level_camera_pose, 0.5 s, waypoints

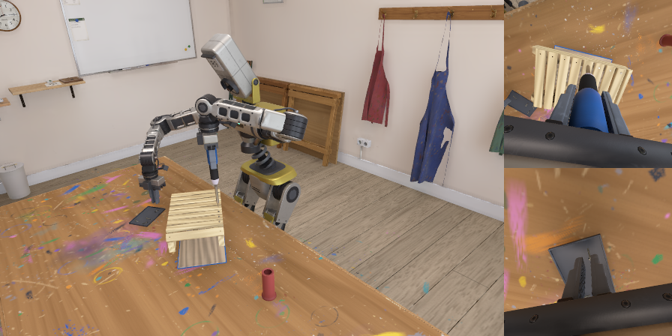R -490 809 1450, 0 100 0, 92 0 -40, 10. L -167 515 1171, 0 100 0, 13 0 -99, 36. Base. Camera 868, -3 42 91, 100 6 0
R377702613500600500592500460010 L458629543500600500513500401036 B500500500

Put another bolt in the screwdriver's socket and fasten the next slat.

L458629543500600500513500401026
